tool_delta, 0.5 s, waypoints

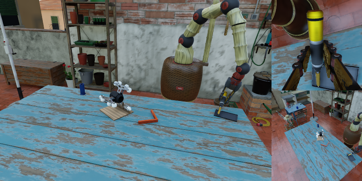R 672 590 1189, -12 95 27, 87 24 -44, 30. Base. Camera 664, 1 41 91, 100 -2 0

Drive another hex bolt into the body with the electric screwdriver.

R504494481500500500470 B500500500
